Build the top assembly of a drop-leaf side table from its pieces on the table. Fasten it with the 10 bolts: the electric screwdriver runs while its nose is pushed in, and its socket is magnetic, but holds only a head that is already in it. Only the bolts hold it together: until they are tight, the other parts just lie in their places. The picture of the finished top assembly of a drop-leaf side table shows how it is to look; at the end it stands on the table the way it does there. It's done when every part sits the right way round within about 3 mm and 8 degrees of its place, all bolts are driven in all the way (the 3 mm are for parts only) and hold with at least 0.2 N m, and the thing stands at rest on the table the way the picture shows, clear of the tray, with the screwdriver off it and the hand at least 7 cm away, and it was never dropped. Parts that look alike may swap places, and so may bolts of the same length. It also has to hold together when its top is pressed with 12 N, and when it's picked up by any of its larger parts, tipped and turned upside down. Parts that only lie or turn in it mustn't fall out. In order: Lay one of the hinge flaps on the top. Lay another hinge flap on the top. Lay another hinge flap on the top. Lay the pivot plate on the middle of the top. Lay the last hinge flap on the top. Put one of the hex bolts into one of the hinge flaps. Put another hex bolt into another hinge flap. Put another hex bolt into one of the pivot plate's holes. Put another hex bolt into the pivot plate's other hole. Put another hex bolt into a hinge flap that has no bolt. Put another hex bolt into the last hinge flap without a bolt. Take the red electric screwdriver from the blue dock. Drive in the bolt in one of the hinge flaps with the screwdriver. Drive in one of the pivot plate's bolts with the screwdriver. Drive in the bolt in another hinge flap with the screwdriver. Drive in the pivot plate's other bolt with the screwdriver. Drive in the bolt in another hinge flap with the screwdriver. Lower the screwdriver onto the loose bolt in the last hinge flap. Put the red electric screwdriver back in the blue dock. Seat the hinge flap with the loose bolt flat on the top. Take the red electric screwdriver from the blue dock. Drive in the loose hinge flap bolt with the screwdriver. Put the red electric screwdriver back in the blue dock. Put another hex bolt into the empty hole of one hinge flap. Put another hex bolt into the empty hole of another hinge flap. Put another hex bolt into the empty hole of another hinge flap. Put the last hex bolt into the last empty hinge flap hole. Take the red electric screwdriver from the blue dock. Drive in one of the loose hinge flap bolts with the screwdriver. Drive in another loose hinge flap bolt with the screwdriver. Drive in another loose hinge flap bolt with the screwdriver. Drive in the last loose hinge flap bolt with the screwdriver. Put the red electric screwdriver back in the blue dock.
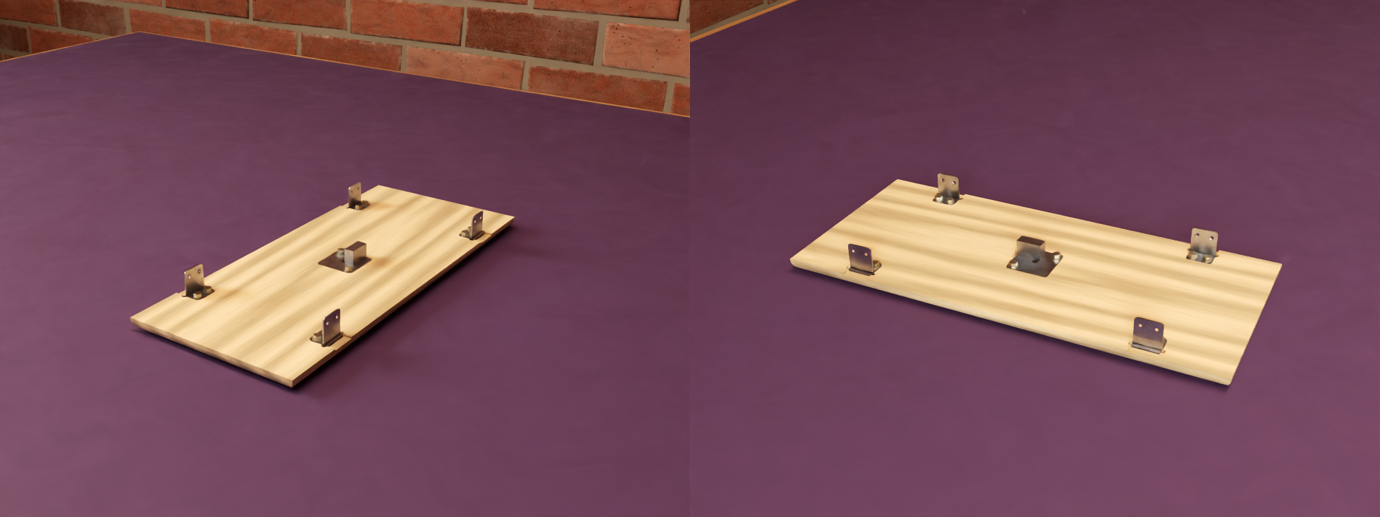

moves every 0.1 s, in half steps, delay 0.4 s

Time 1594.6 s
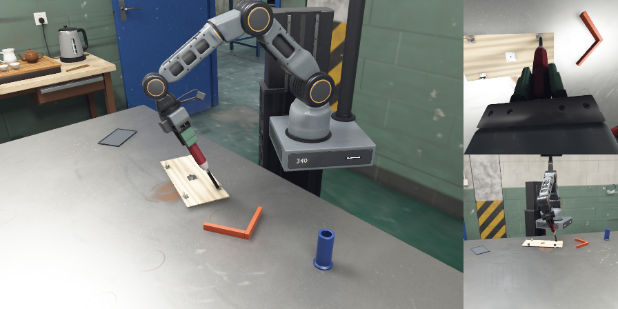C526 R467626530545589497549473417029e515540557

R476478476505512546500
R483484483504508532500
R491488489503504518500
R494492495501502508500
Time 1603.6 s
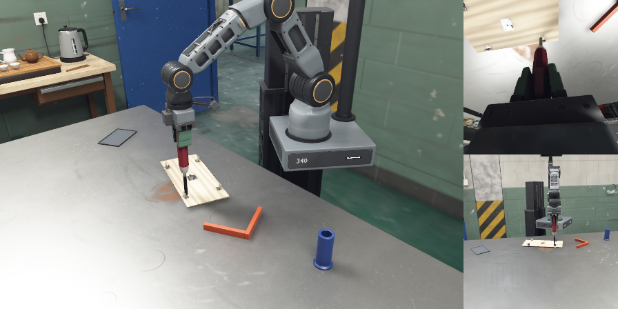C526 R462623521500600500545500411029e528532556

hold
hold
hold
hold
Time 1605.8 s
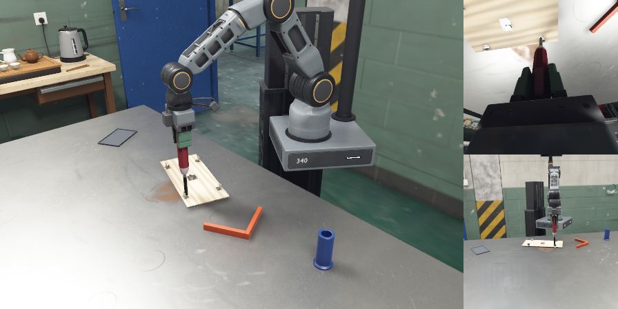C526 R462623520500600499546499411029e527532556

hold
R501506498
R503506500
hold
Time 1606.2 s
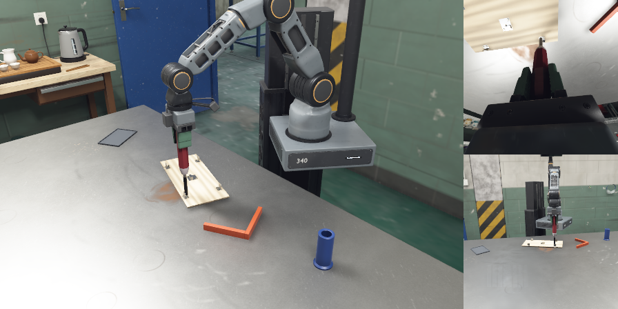C526 R462624520500600499546499411029e527533556

R502504501
R500504503
hold
R499504502
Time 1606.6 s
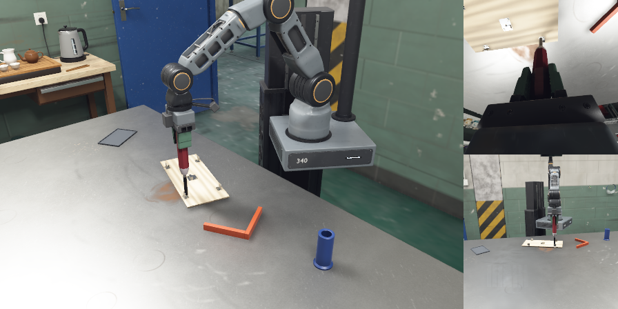C526 R462624520500600500545500411029e527532555

R499502502
R499500502
R500500500502500501500
R500504500
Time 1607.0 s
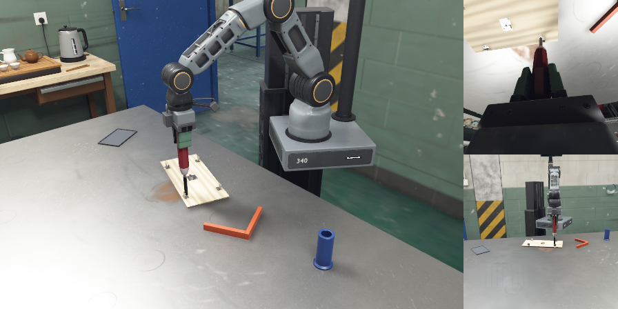C526 R462623520500600499546499411029e527532556

hold
hold
hold
hold
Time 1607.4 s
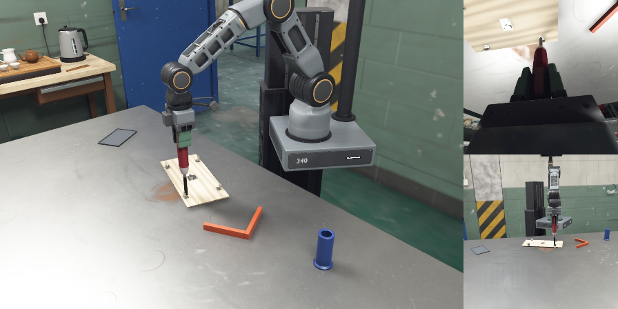C526 R462623520500600500546500411029e527532556

hold
hold
hold
hold
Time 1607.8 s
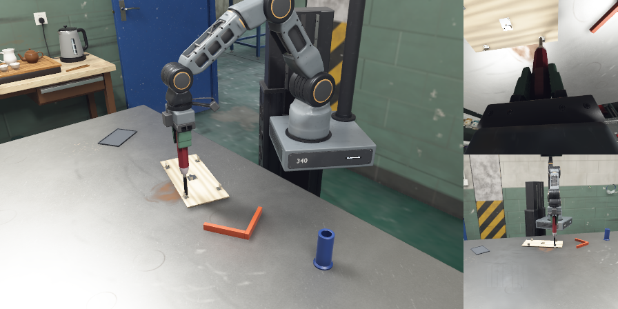C526 R462623520500600500546500411029e527532556

hold
hold
R499502502
R499500504
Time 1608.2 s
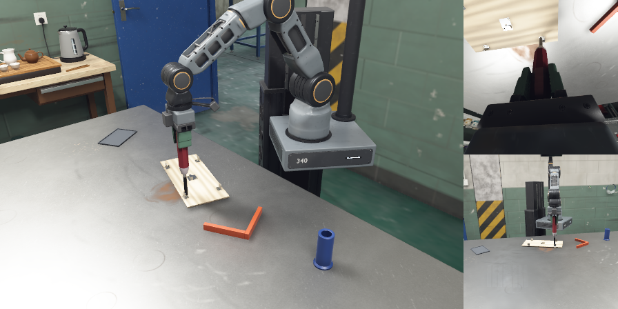C526 R462623520500600500546500411029e527532556

R497500503
hold
R498502499
R500502500
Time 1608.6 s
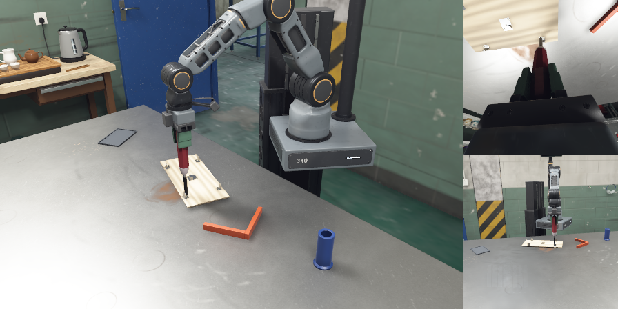C526 R462623520500600499546499411029e528532556

R502502501
R503502503
R502502504
R499502507
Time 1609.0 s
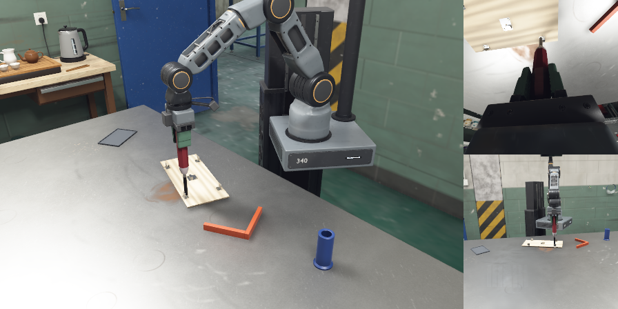C526 R462623520500600500546499411029e527532556

R498502506
R495502503
hold
R496502499
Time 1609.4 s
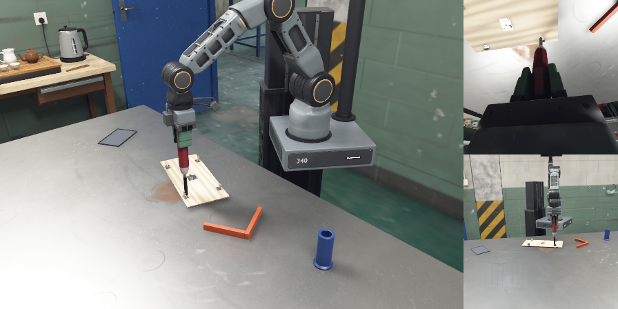C526 R462623521500600499546499411029e528532556

hold
R497502497
R499502502
R500500503
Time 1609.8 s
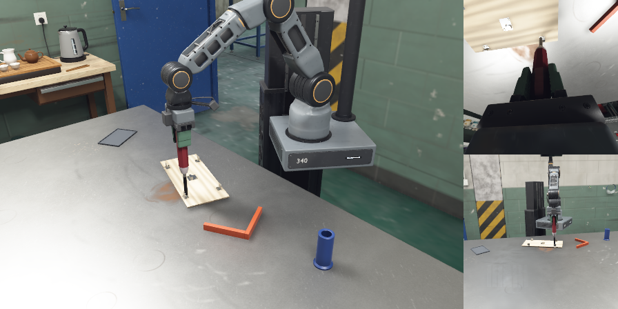C526 R462623521501600498545498411029e527532556

hold
hold
R499502502
R502502501
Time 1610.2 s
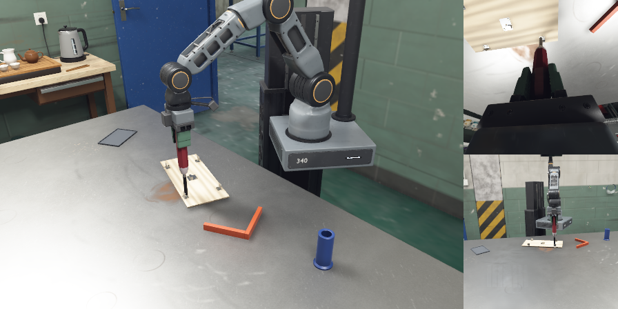C526 R462623521501600499546499411029e527532556

R502504501
R502504501
hold
hold
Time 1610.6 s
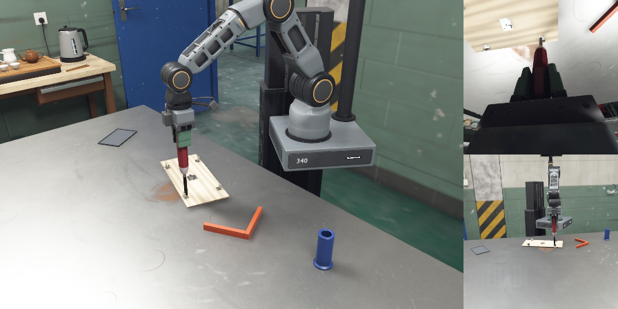C526 R462623521500600499545499411029e528532556

hold
hold
hold
hold
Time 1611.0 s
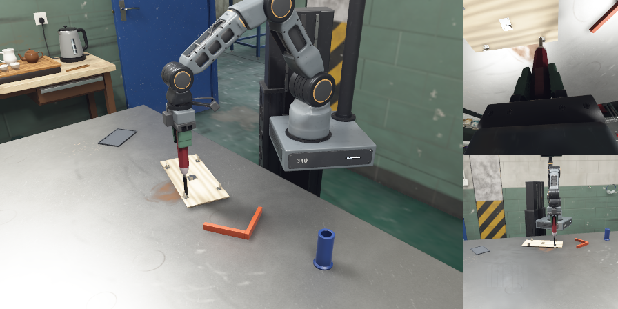C526 R462623521500600499546499411029e528532556

hold
hold
hold
hold
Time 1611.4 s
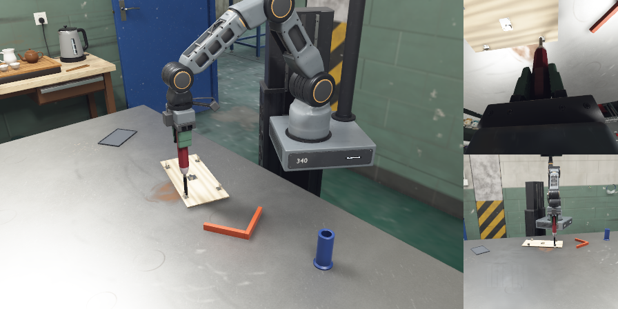C526 R462623521500600499546499411029e528532556

R499502502
R499500502
R502500501
hold
R502500501
R499500504
R498500506
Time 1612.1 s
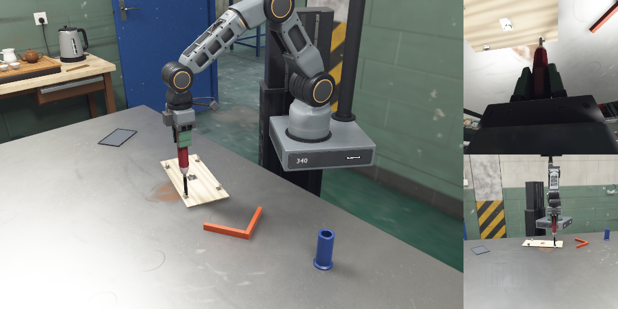C526 R462623521500600499546499411029e528532556

R498500506
R497502503
R497502500
R498502496
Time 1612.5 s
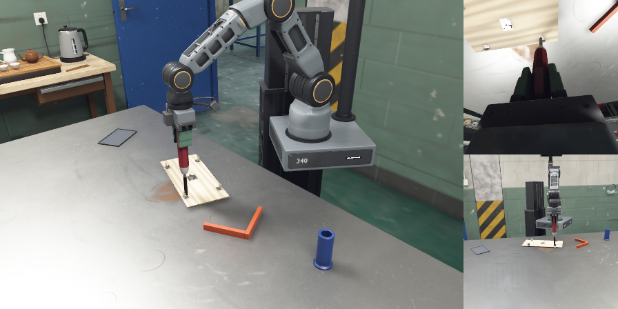C526 R462623521500600499546499411029e528532556

hold
R504500495
R505500497
R506500500
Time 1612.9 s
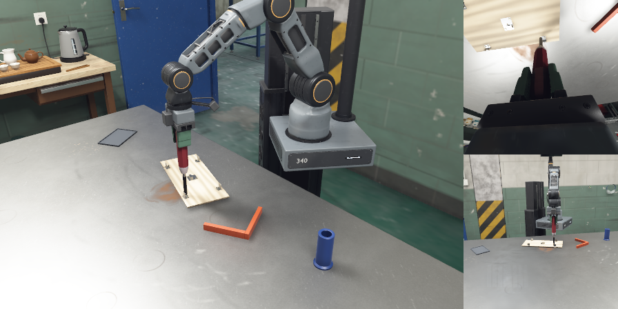C526 R462623521500600500546500411029e527532556

hold
R500500503
R499502502
hold
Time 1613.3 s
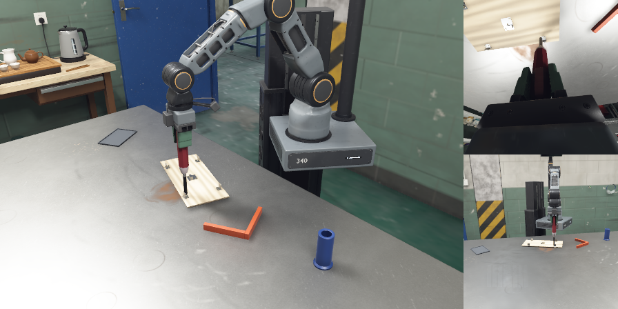C526 R462623521499600501545501411029e528532556

R498502499
hold
hold
hold
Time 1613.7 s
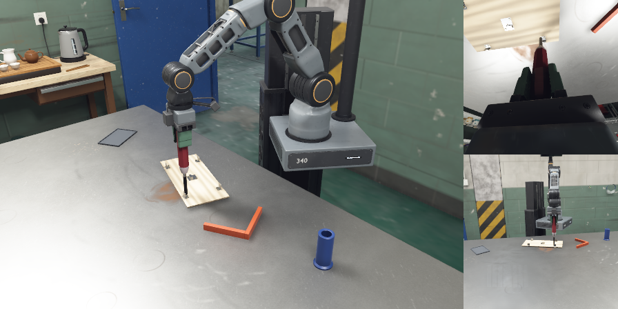C526 R462623521499600500546500411029e528532556

R501504498
hold
hold
hold
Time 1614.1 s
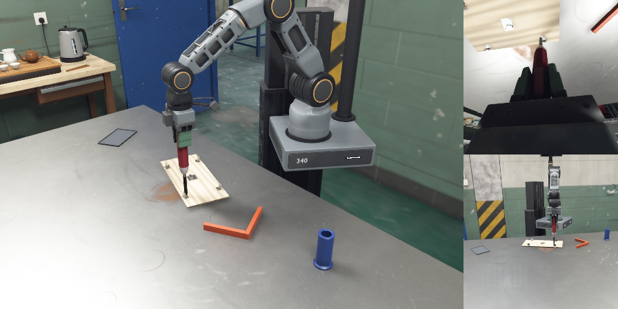C526 R462623521499600500546501411029e528532556

hold
hold
hold
hold
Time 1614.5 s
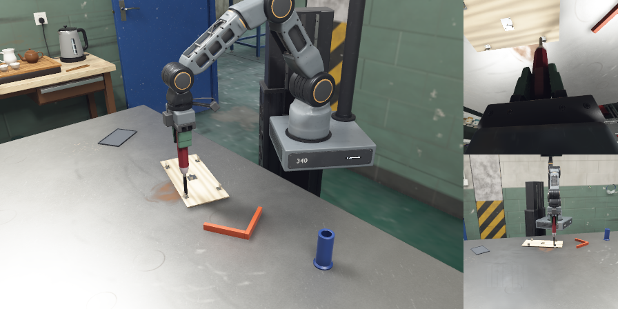C526 R462623521499600500546501411029e528532556

hold
hold
hold
R500500497
hold
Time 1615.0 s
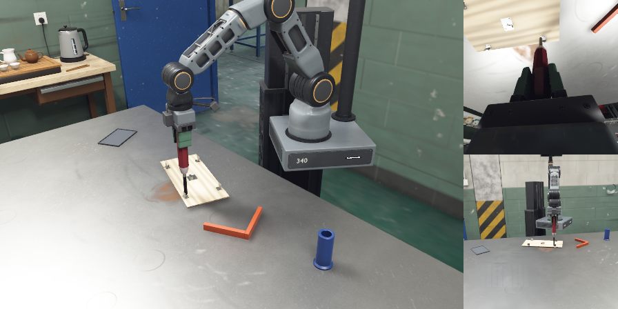C526 R462623521499600500545501411029e528532556

R500500497
R498500499
hold
R498500496
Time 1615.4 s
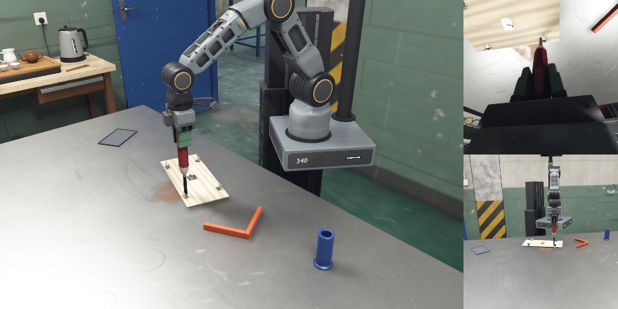C526 R462623521499600501545501411029e528532556

R501500493
R502502494
R504502495
R504500498
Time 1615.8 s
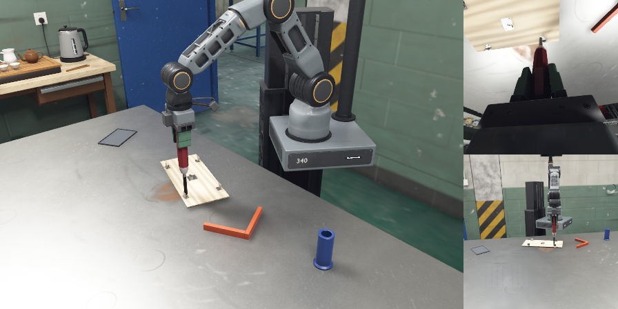C526 R462623521500600501546501411029e527532556

R504500501
hold
R500502503
hold
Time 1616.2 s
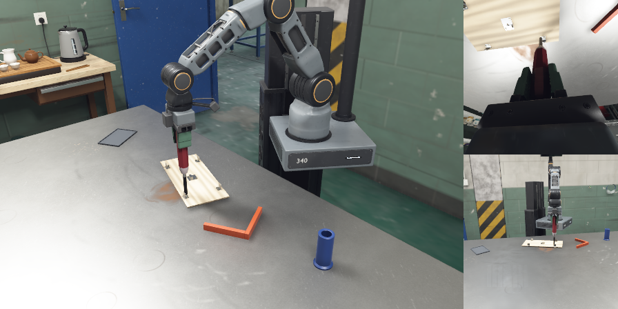C526 R462623520499600502546502411029e528532555

R497502500
R496502499
R497502497
R500500497
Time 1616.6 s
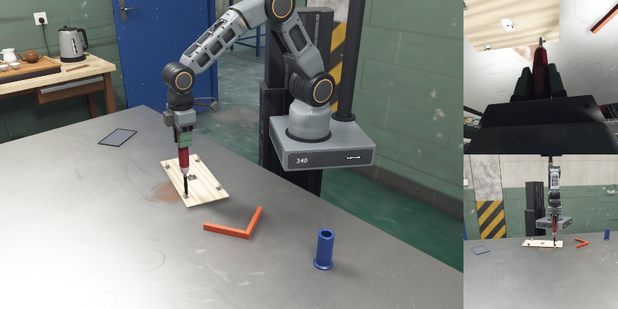C526 R463623521499600501545501411029e528532556

R501502498
R500500497
R500500497
R501502498
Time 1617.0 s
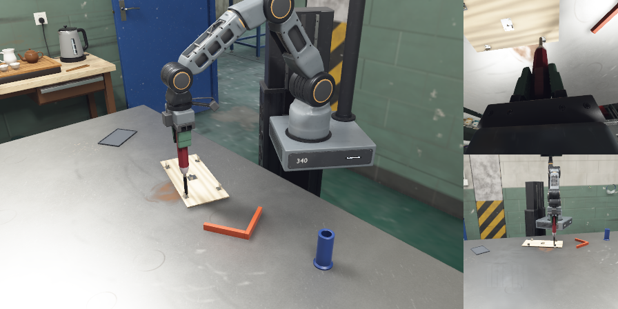C526 R462623521500600501546500411029e527532556

R501504498
hold
hold
hold
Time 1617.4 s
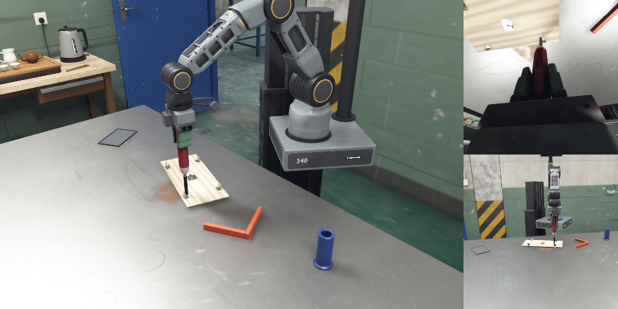C526 R462623520500600501545501411029e528532555

hold
hold
hold
hold
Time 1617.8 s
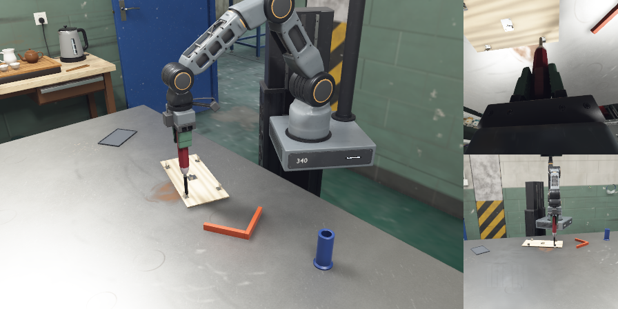C526 R463623520500600501546501411029e528532555

hold
hold
hold
R498502499
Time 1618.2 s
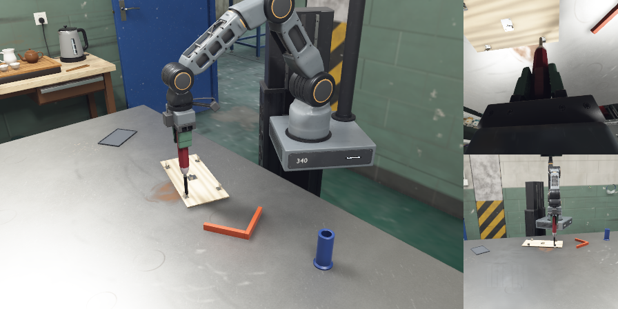C526 R463623520500600501546501411029e528532555

R497500497
hold
R501502496
R503502497
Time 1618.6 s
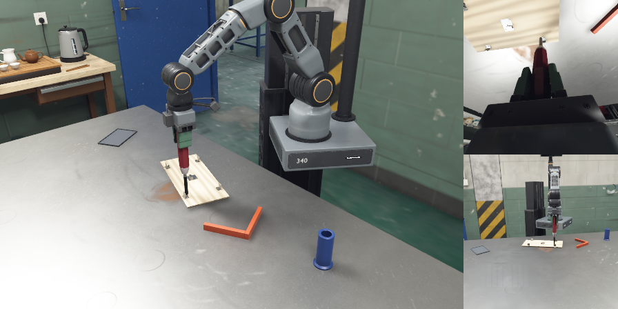C526 R462623520500600501546501411029e528532555

R500502500
R499500502
R496500502
R496500499
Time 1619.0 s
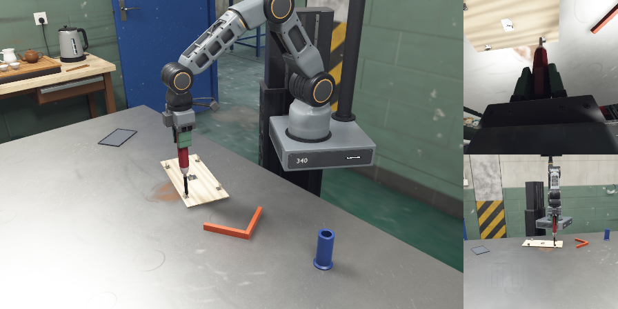C526 R463623520500600502546502411029e527533555

hold
R498500496
R500500494
R500500494
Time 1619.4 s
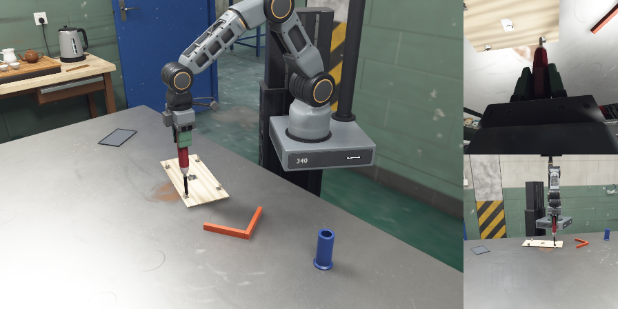C526 R462623521500600501546501411029e527533555

R500500494
R500500497
R500502500
hold
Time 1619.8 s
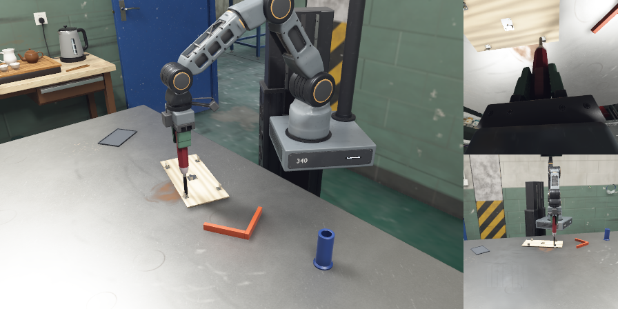C526 R462623520500600502546502411029e527533555

hold
R498502499
hold
hold
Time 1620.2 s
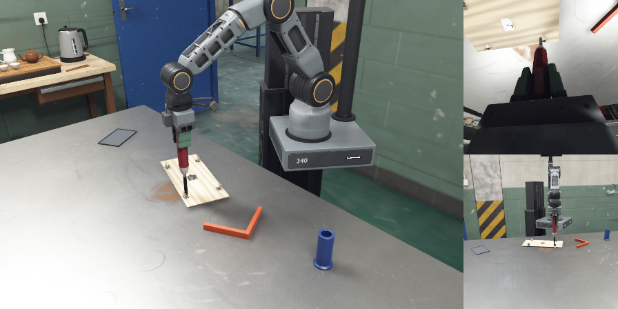C526 R462623520500600501546501411029e527533555

R500502500
R500504500
hold
hold
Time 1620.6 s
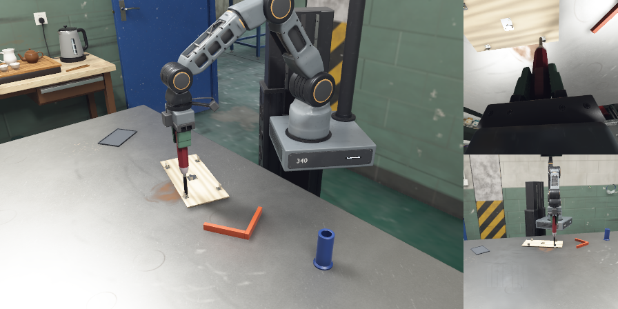C526 R462623520500600501546501411029e527533555

R501504498
hold
hold
hold
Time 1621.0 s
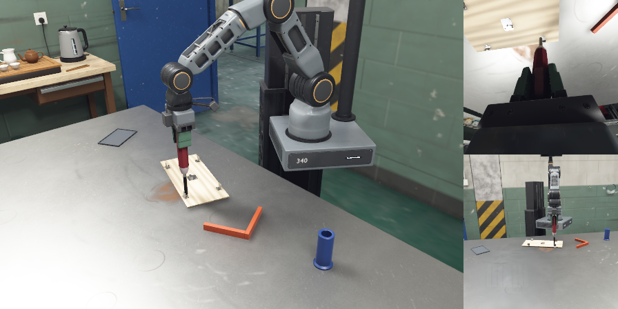C526 R462623520500600501546501411029e527533555

hold
hold
hold
hold
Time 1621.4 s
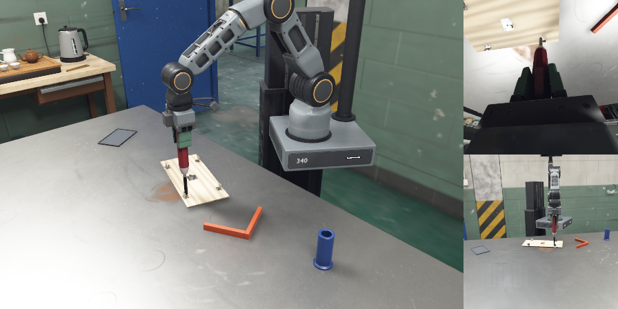C526 R462623520500600501546501411029e527532555

hold
hold
hold
hold
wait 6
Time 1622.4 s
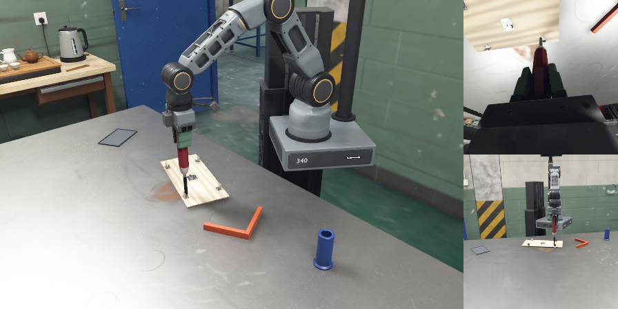C526 R462623520500600501546501411029e527532555

hold
hold
hold
hold
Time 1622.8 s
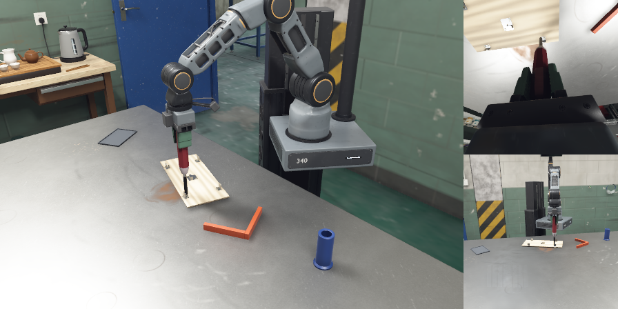C526 R462623520500600501546501411029e527532555

hold
hold
hold
hold
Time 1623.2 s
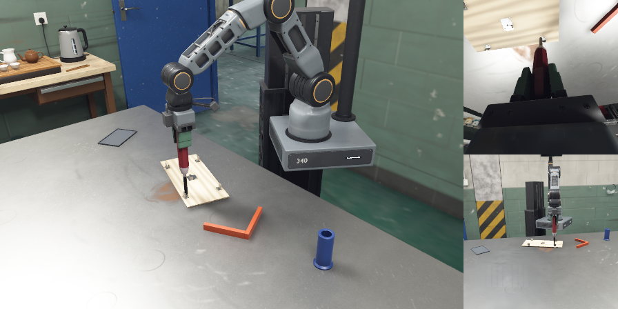C526 R462623520500600501546501411029e527532555

hold
hold
hold
hold
hold
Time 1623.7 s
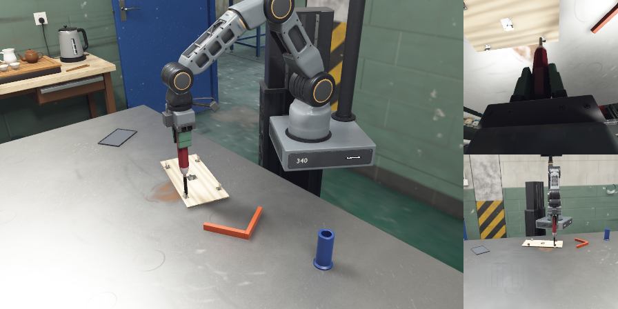C526 R462623520500600501546501411029e527532555

hold
hold
hold
hold
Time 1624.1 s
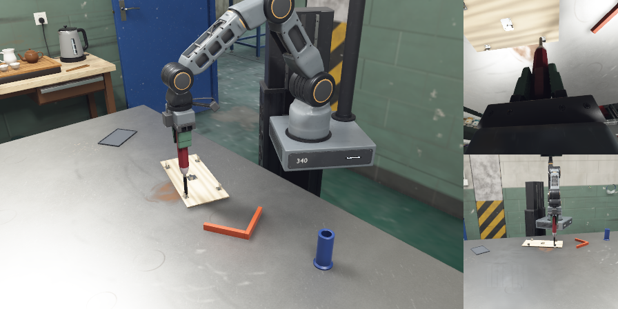C526 R462623520500600501546501411029e527532555

hold
hold
hold
hold
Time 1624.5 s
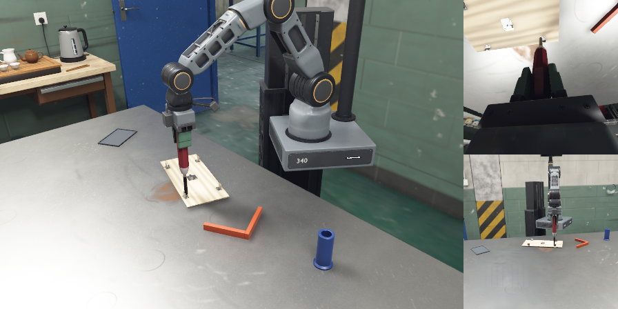C526 R462623520500600501546501411029e527532555

hold
hold
hold
hold
hold
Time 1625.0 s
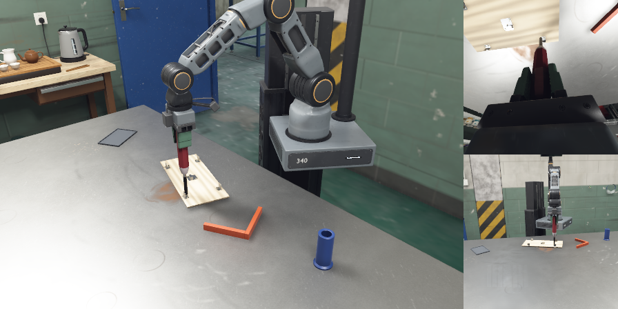C526 R462623520500600501546501411029e527532555

hold
hold
hold
hold
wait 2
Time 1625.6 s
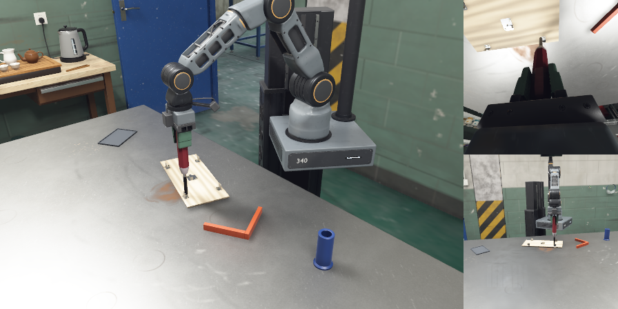C526 R462623520500600501546501411029e527532555

hold
hold
hold
hold
